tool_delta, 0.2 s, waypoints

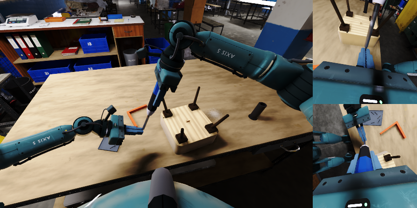R -1 291 335, -32 95 -8, -14 3 99, 31. L -70 453 318, 88 43 21, 23 0 -97, 2. Base. Head 2 43. Camera 585, 0 68 73, 100 0 0

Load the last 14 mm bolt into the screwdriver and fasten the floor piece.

R501499503500501500469 L506500501500501500502 B500500500 E501500
